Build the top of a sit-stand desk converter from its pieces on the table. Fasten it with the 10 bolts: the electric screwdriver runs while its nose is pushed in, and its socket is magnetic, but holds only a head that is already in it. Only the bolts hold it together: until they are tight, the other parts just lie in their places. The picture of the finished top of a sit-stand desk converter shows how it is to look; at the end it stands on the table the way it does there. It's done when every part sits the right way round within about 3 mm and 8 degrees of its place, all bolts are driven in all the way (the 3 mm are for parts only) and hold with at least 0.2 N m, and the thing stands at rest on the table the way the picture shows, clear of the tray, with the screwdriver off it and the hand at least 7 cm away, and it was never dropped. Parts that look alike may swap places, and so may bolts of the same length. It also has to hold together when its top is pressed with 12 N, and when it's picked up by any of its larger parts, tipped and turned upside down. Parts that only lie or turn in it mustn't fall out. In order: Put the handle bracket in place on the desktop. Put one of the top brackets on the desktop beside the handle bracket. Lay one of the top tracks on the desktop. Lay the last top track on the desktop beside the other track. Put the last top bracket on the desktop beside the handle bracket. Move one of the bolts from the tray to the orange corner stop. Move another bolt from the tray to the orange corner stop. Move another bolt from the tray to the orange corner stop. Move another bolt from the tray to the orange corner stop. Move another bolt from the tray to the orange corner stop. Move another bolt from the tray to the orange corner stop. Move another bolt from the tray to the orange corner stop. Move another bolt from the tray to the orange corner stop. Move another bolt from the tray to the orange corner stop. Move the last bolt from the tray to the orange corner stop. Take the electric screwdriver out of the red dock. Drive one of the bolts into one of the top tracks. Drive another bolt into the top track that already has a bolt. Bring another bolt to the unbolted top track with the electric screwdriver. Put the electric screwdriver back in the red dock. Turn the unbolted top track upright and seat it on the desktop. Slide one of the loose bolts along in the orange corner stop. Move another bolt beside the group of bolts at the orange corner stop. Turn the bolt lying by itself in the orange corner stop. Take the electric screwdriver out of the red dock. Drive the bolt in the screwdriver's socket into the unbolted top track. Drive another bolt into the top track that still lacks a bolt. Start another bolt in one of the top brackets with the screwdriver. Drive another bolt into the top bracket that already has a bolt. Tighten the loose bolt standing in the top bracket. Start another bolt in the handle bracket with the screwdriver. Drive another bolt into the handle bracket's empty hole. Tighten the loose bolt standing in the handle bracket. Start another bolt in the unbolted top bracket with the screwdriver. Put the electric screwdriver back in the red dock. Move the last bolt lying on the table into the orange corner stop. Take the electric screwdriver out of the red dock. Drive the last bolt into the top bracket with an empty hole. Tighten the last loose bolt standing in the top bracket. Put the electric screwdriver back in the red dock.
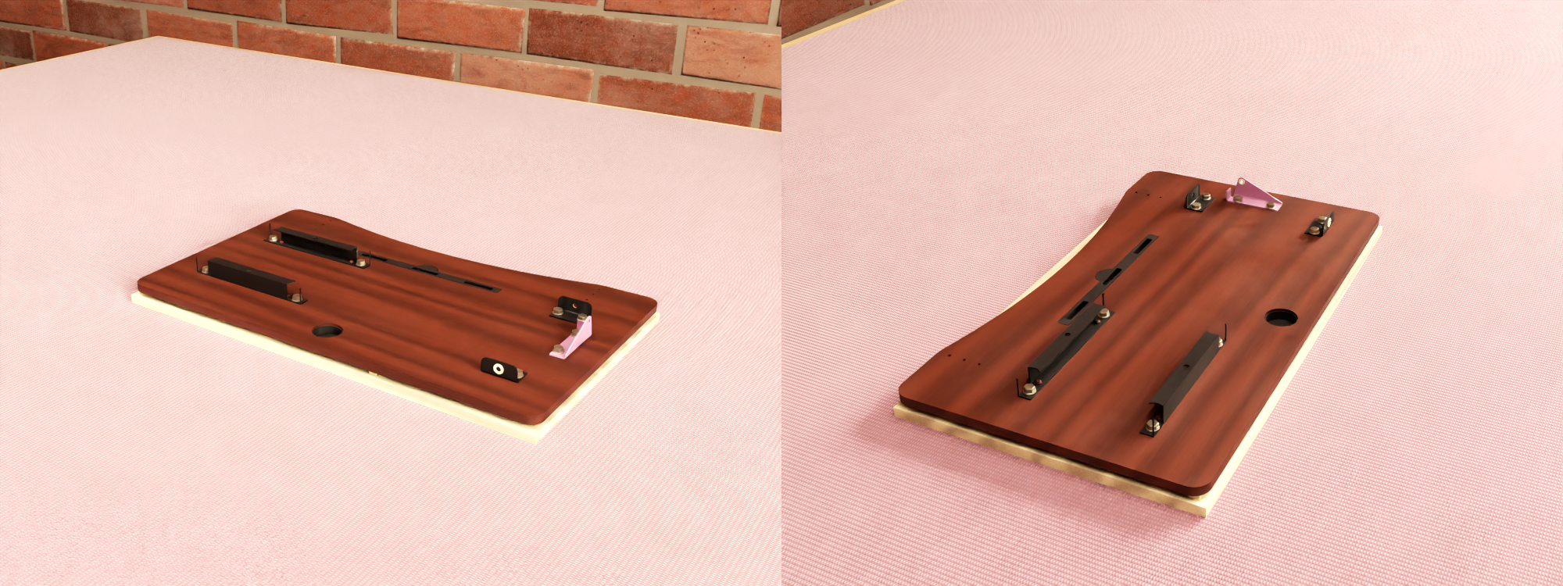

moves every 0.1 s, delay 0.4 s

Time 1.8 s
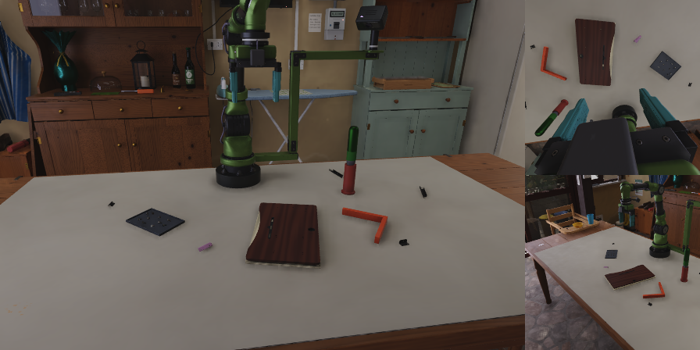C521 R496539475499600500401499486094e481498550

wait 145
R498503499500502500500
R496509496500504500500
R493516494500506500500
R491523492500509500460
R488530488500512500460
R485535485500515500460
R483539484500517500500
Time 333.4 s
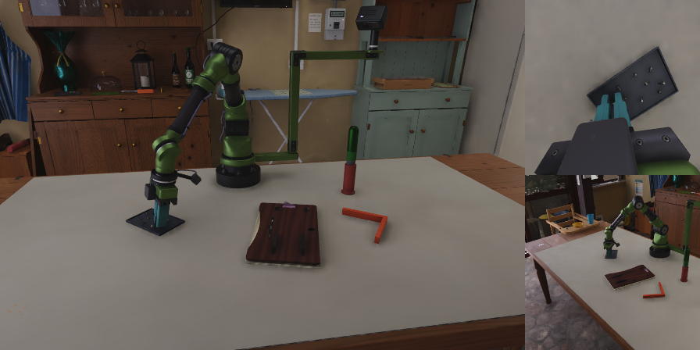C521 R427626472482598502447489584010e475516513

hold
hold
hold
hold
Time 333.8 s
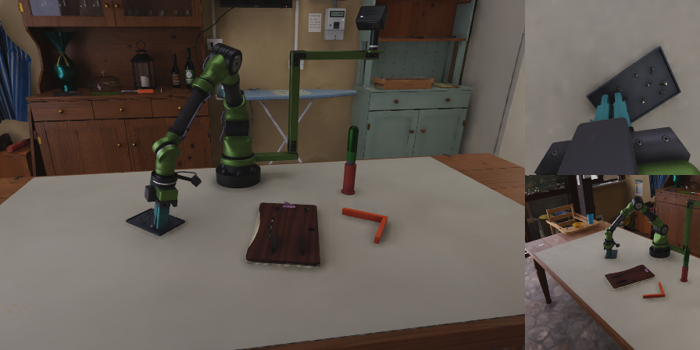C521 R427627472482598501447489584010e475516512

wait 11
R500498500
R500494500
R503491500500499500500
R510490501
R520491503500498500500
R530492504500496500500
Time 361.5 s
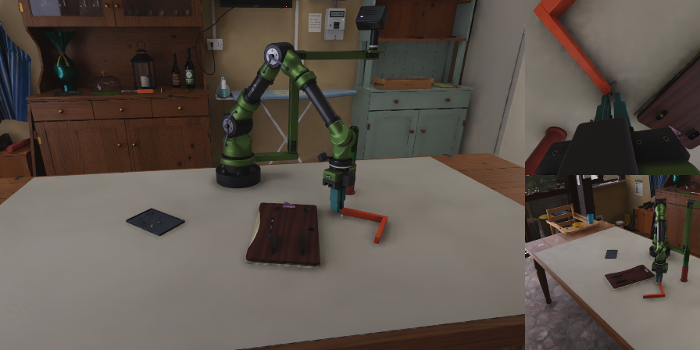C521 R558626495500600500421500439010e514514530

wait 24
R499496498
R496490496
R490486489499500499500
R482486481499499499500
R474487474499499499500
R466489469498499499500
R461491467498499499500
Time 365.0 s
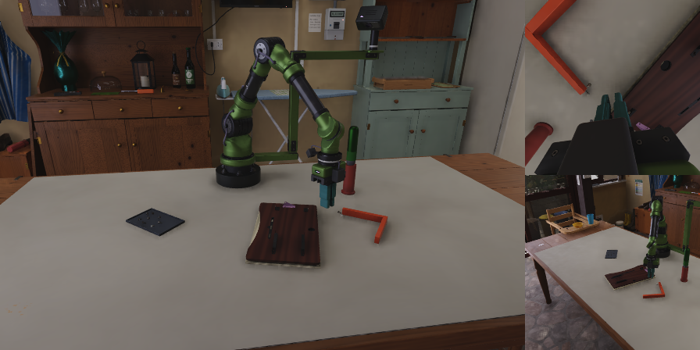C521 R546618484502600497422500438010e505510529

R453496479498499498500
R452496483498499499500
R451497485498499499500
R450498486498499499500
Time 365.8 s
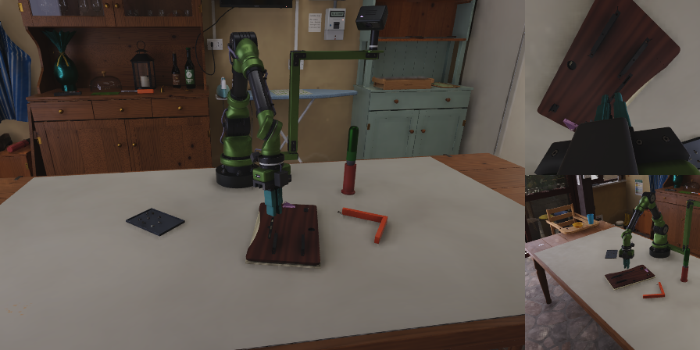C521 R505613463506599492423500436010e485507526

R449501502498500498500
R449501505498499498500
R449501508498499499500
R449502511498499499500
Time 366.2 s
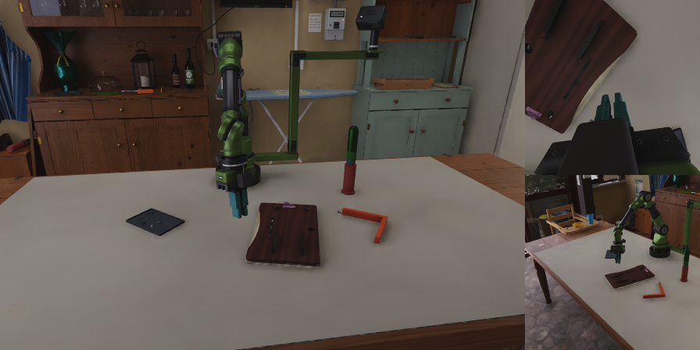C521 R482613460508599490425500434010e476506526

R450502513
R451503515499499499500
R451505518498499498500
R452506522
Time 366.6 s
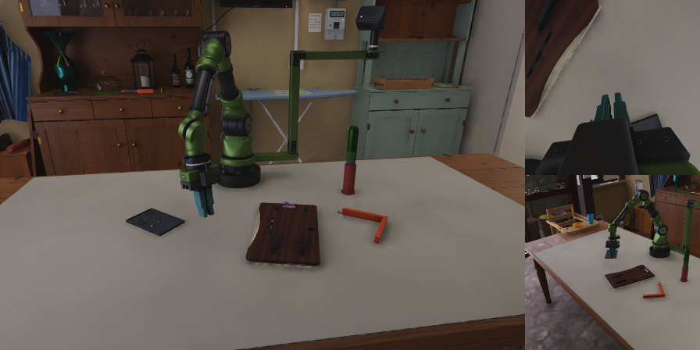C521 R459613462511598487425499434010e466506528

R455507525498499499500
R462509524
R469510521499499499500e486505502
R478510515
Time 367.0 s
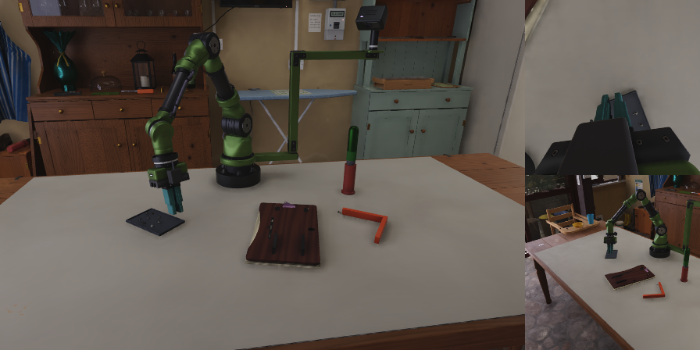C521 R437615470514598485426500432010e456507531

R487511509e494505496
R494508504
R499504501500500500500
hold
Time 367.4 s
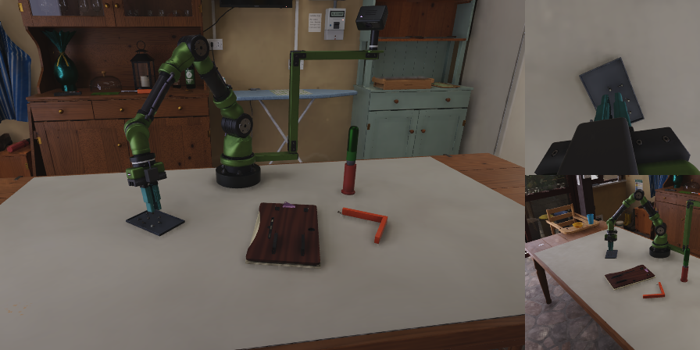C521 R421618480516597483427499431010e448509533

R500500500
hold
hold
hold
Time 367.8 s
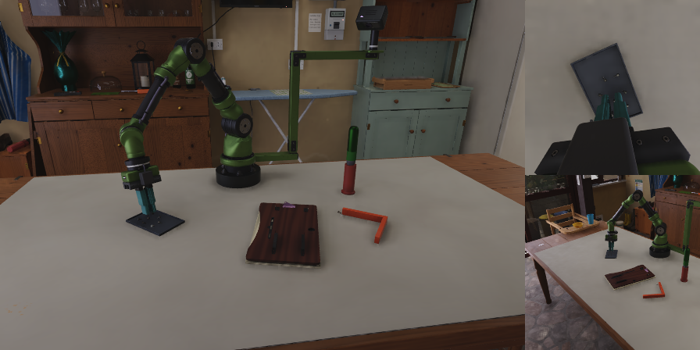C521 R417622483516597483427500431010e446511532

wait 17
R500501500500498500500
R500502500500496500500
R500504500500495500500
R500507500500496500500
R499508500500497500500
R499507499
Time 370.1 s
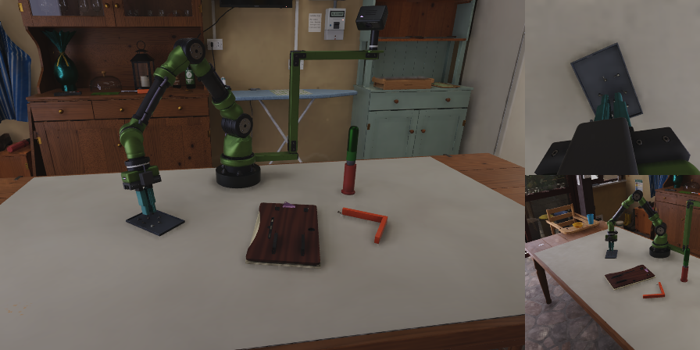C521 R417622483516597483429500430010e446511532

R500506499
R500505500
hold
R500501500500500500497
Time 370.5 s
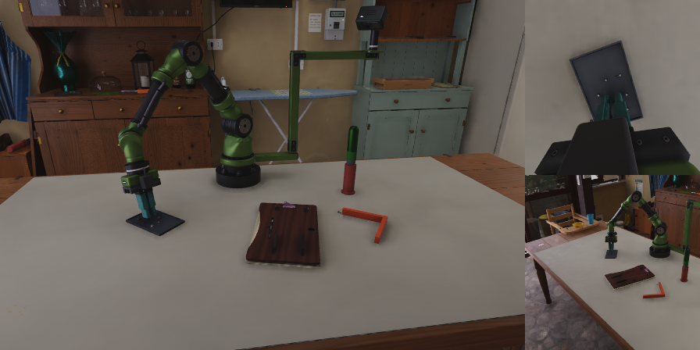C521 R417625483517597484433500426010e444513531

hold
hold
hold
hold
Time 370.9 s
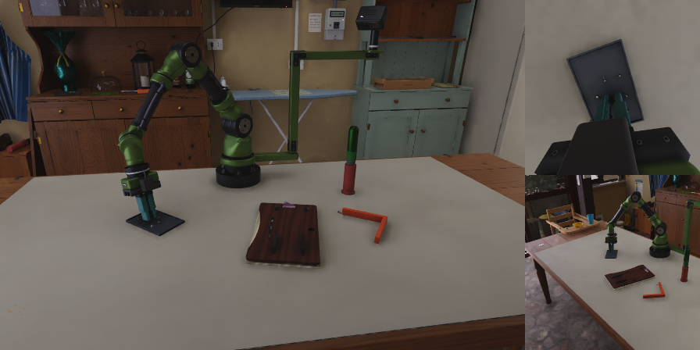C521 R417627483517597484433500426010e443514530

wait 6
Re495500505
hold
hold
hold
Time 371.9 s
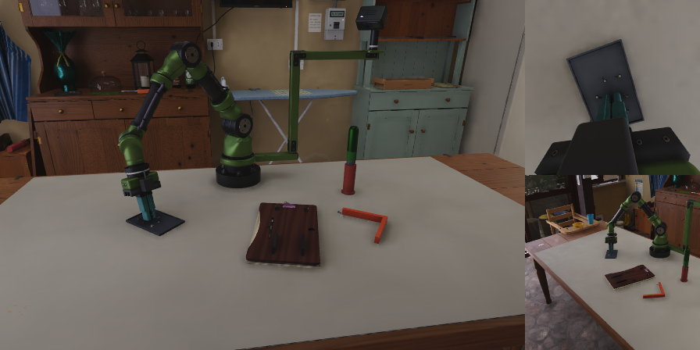C521 R417627483517597484433500426007e443514530

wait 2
R500499500
R501495500
R502491499e508495500
R507488495500497500500
R514486488500494500500
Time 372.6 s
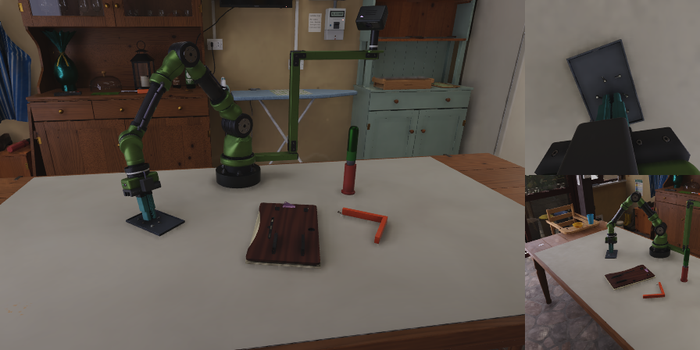C521 R417627483517597484433500426007e442514532

R524487481500491500500
R533489476500487500500
R538491475500485500500
R541493475500484500500
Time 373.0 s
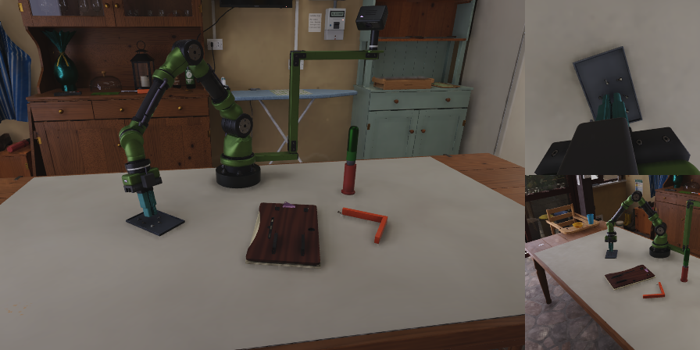C521 R419622481517597484435499424007e444512532

R545495478500484499500
R548496480500483499500e517500489
R549495482499483500500
R550495483499484500500
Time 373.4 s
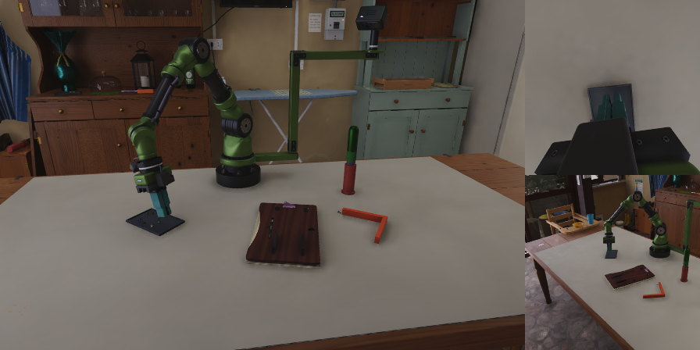C521 R434618470520597488451499413007e450511529

R551495486500484500500
R552495489500484500500
R552497492500484500500
R552499495500484499500
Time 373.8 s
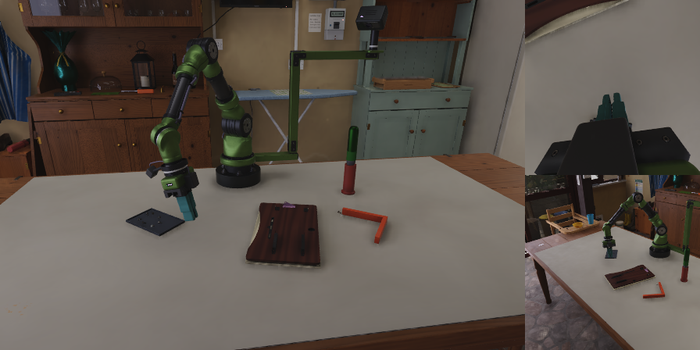C521 R455616461523597493475499403007e457511524

R553500498500484499500
R554500501500484500500
R553499504500485500500
R551499506500485500500
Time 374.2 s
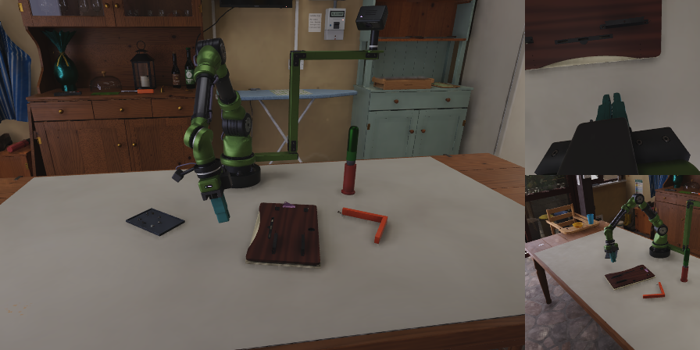C521 R478614456524597499500499400007e464512520

R551500508500484500500
R551500510500484500500
R551500514500485499500
R550500517500485499500
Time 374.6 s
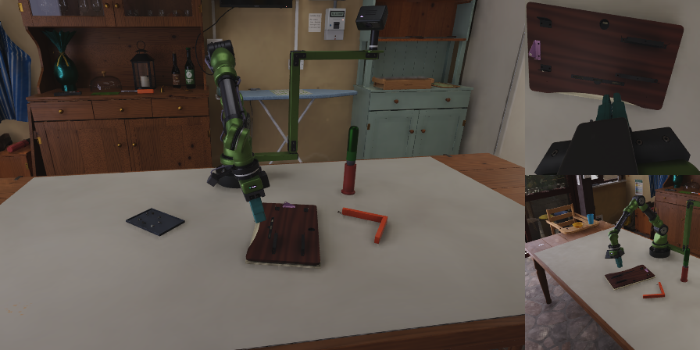C521 R501614457523597505523500403007e471513516

R549501521500485500500
R547501523499485500500
R546502525499485499500
R545504527500485499500
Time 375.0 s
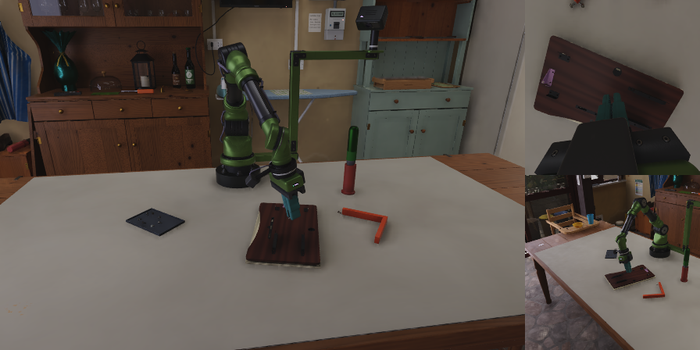C521 R521614461522597510543500410007e480515513

R543505530500485500500
R541505531500485500500
R539505532500485500500
R535507531500486500500
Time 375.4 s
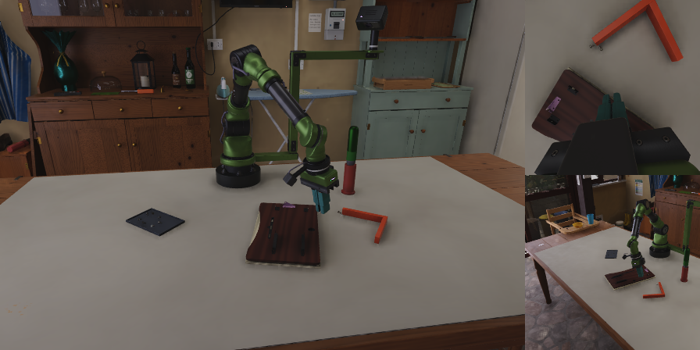C521 R545615472519597515565499424007e489517512

R529508528500488500500
R522509523500491500500
R514510517500494500500
R508508510500496499500
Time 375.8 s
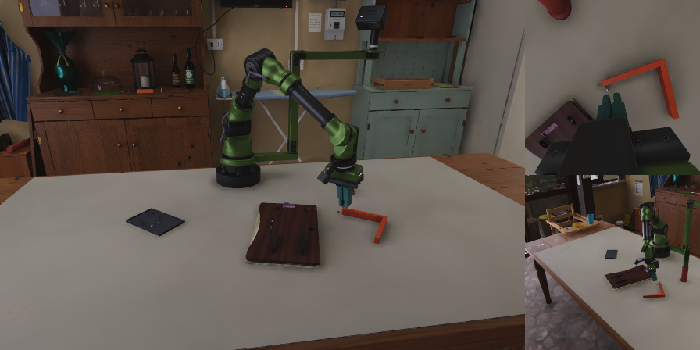C521 R563617485514597519581499441007e499520512

R504505505
hold
hold
hold
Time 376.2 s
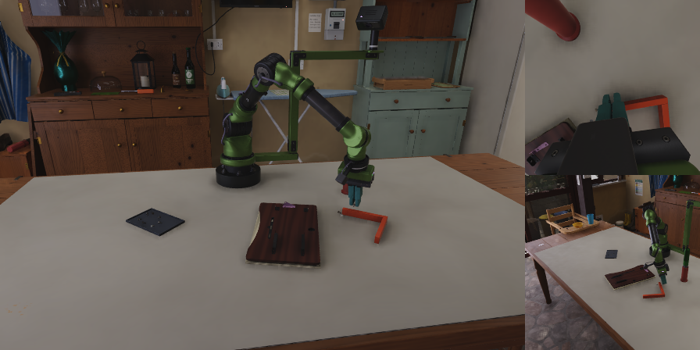C521 R572621494512597520588499452007e506523513

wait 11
R499501499
R498505498
R498509498
R498510498
R498509498
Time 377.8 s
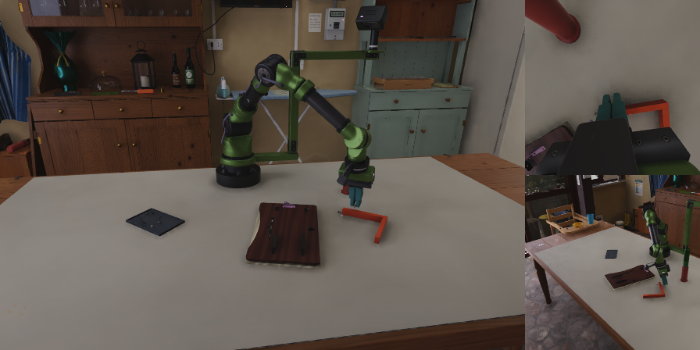C521 R573622495512597521588499453007e507524512

R499507498
R500505499
hold
R500501500500500501504
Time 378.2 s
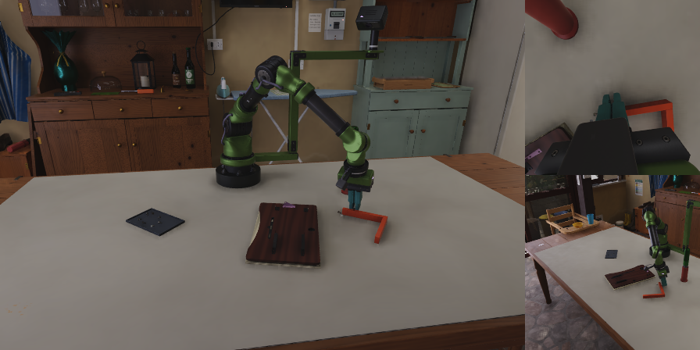C521 R572625494512597521588499453007e507525511

hold
R500499500
R500497500
R500494500
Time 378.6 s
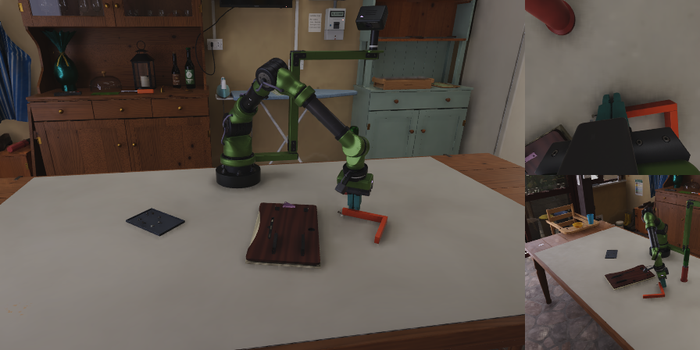C521 R571627494512597521588499453007e508526510

R500493500
R500495500
R500497500
hold
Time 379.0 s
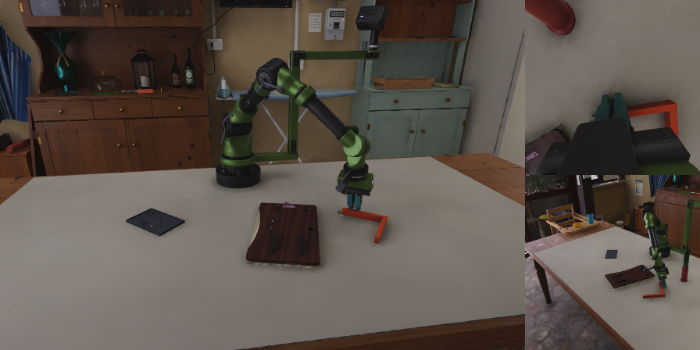C521 R571627494512597521588500453011e508526510

hold
hold
hold
hold
